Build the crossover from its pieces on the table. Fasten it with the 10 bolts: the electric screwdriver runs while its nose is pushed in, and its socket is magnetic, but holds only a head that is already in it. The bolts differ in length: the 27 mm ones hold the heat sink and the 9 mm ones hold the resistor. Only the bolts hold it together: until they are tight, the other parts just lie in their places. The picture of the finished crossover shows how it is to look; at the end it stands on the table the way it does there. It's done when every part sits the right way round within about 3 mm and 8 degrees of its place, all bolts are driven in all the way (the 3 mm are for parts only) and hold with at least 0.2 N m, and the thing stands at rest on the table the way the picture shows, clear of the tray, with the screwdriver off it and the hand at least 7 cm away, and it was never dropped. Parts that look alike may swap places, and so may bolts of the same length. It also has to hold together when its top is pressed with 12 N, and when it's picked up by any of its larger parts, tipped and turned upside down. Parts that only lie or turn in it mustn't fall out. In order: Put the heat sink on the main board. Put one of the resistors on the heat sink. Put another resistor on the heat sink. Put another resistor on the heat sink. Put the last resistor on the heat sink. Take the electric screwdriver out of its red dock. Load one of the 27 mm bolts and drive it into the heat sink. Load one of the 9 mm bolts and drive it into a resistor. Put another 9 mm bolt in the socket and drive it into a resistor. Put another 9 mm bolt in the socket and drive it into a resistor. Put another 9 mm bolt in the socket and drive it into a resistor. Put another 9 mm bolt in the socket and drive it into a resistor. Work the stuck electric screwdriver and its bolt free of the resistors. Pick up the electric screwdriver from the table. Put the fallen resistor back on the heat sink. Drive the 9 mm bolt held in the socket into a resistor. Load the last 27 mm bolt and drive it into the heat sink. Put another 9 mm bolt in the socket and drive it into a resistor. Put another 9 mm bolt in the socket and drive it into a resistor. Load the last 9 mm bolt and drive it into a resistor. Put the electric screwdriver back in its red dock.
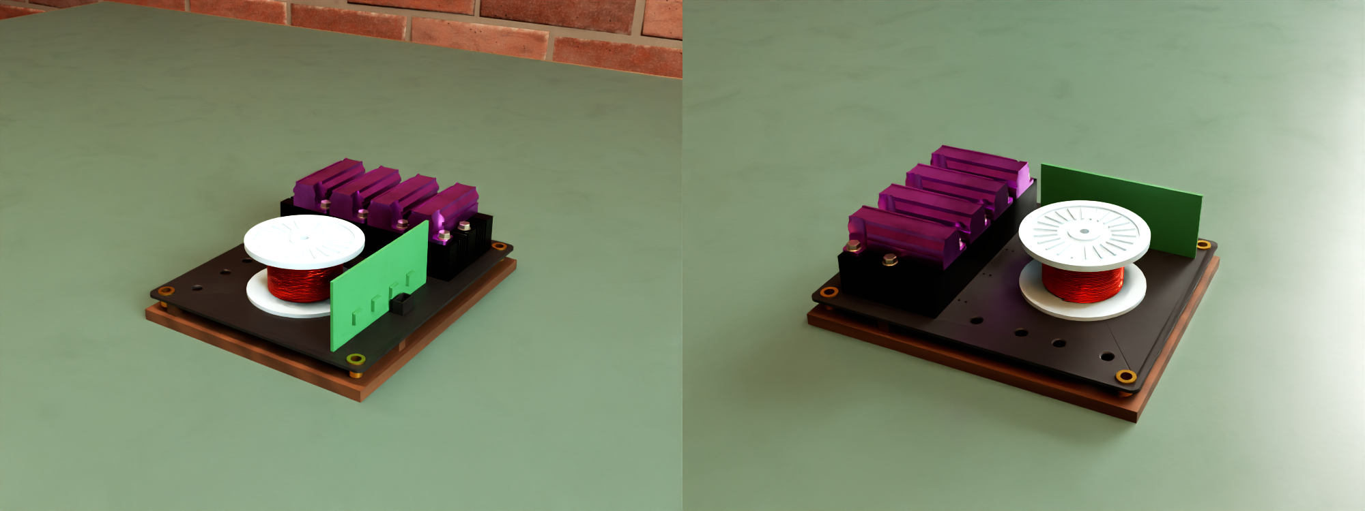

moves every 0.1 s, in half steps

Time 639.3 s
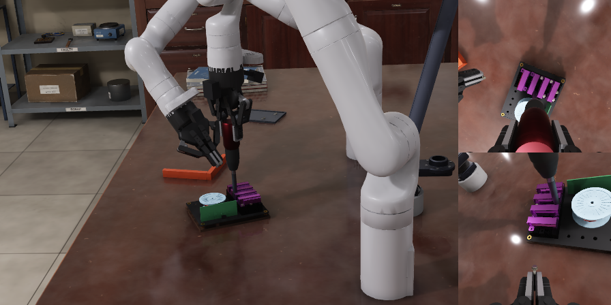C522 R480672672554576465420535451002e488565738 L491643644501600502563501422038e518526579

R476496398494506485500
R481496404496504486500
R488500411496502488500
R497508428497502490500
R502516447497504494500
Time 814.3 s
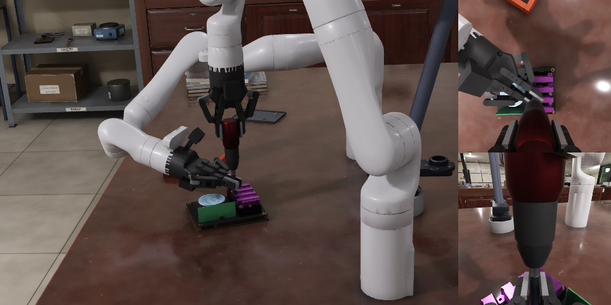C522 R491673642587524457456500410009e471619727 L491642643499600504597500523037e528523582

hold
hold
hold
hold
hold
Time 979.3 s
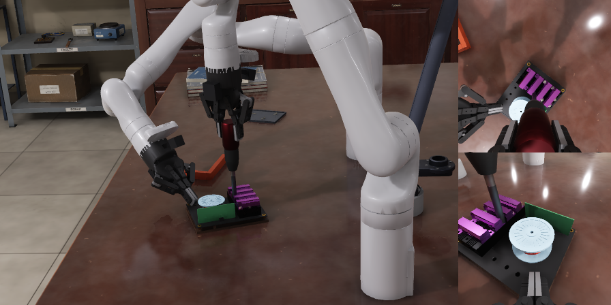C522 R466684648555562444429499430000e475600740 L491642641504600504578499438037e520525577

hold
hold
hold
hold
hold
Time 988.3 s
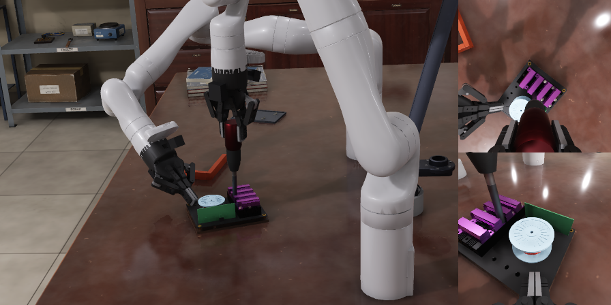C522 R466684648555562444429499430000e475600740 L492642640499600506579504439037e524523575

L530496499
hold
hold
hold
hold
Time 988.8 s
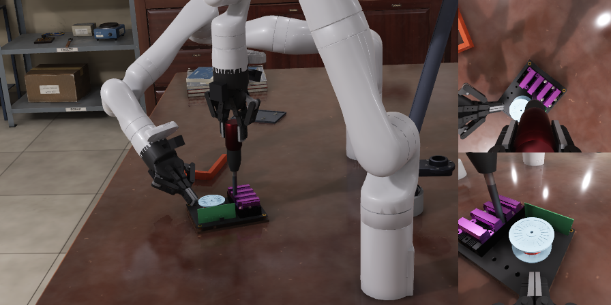C522 R466684648555562444429499430000e475600740 L492642640498600506579505439037e525523575

hold
hold
hold
hold
hold
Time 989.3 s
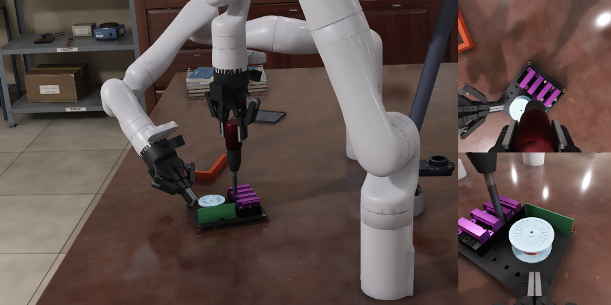C522 R466684648555562444429499430000e475600740 L493642640498600506579505439037e525523575

hold
hold
hold
L528496500
hold
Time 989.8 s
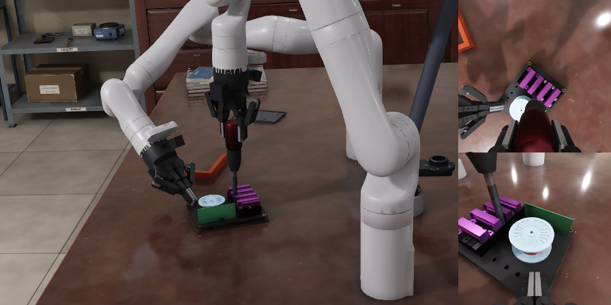C522 R466684648555562444429499430000e475600740 L493642640498600506579505439037e525523575

hold
hold
hold
hold
hold
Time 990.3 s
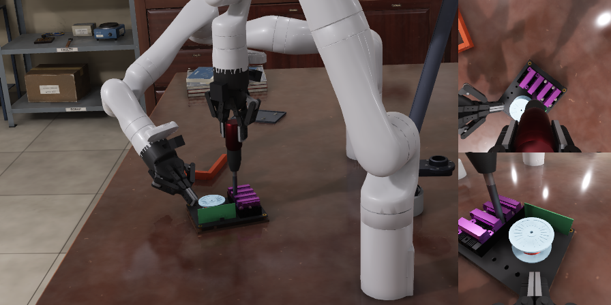C522 R466684648555562444429499430000e475600740 L493642640498600506579505439037e525523575

hold
hold
hold
hold
hold
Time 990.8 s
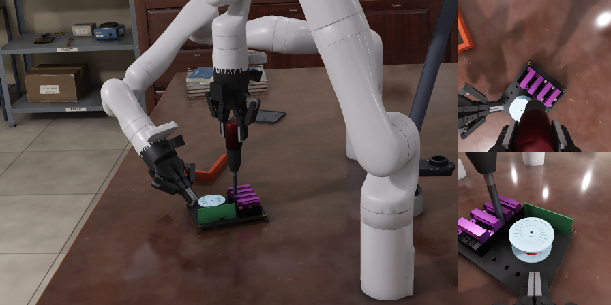C522 R466684648555562444429499430000e475600740 L493642640498600506579505439037e525523575

hold
hold
hold
hold
hold
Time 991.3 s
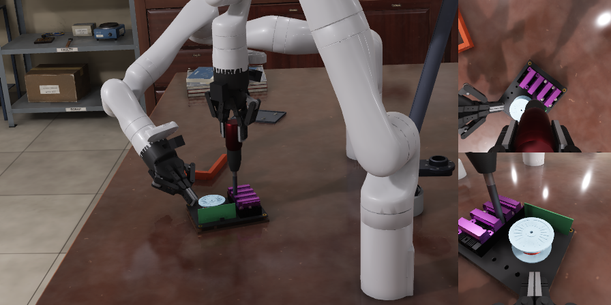C522 R466684648555562444429499430000e475600740 L493642640498600506579505439037e525523575

hold
hold
hold
L528496500
L530496499
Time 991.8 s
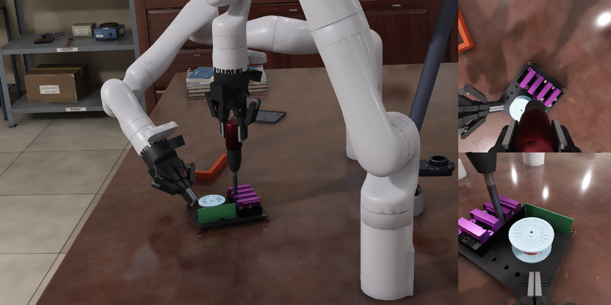C522 R466684648555562444429499430000e475600740 L493642640498600506579505439037e525523575

L532496499500504498500
L534496499500504500500
L536496499
hold
hold
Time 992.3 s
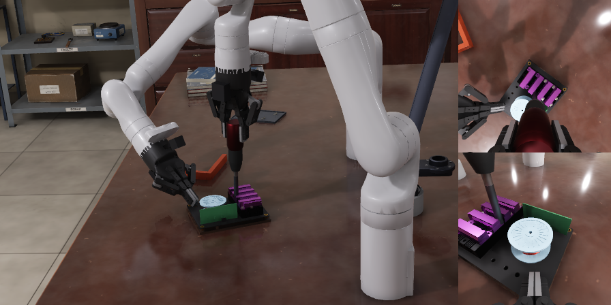C522 R467684647555562444429499429000e475600739 L493642640497600506579506439037e526522575

hold
hold
hold
hold
hold
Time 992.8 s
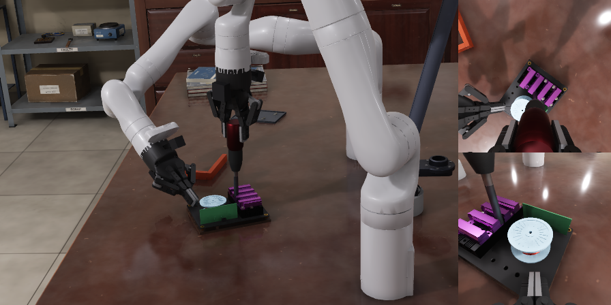C522 R467684647555562444429499430000e475600739 L493642640497600506579506439037e526522575

hold
hold
hold
hold
hold
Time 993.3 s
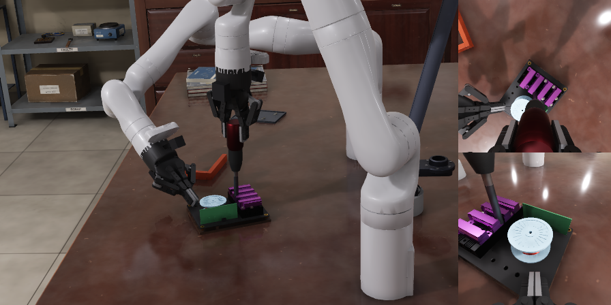C522 R467684647555562444429499430000e475600739 L493642640497600506579506439037e526522575

hold
hold
hold
hold
hold
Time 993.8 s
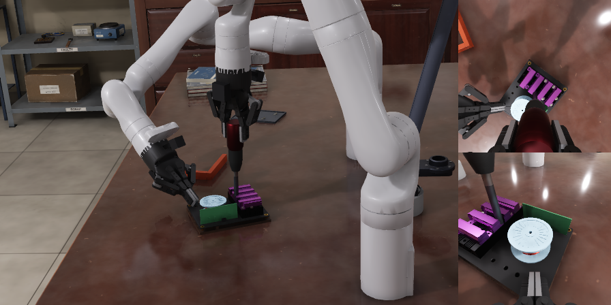C522 R467684647555562444429499430000e475600739 L493642640497600506579506439037e526522575

hold
hold
hold
hold
hold
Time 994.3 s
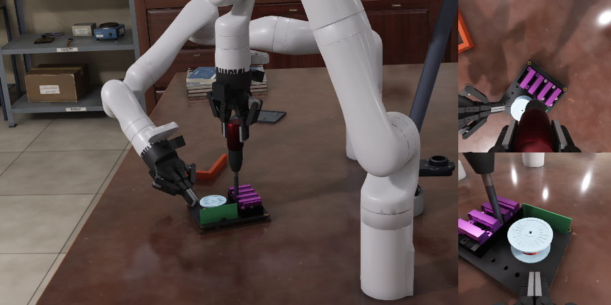C522 R467684647555562444429499430000e475600739 L493642640497600506579506439037e526522575

hold
hold
hold
hold
hold
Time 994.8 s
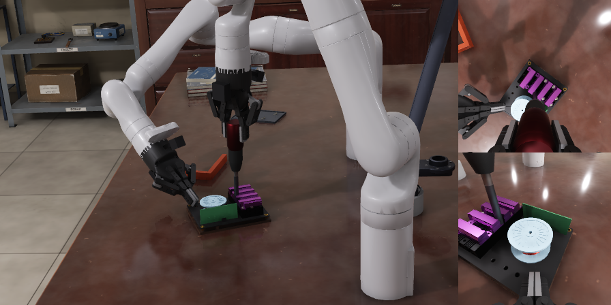C522 R467684647555562444429499430000e475600739 L493642640497600506579506439037e526522575

hold
hold
hold
hold
hold
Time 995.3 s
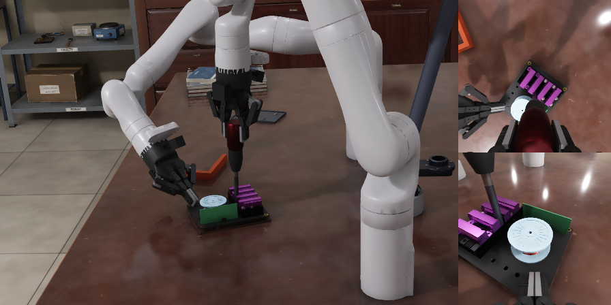C522 R467684647555562444429499430000e475600739 L493642640497600506579506439037e526522575

hold
hold
hold
hold
hold
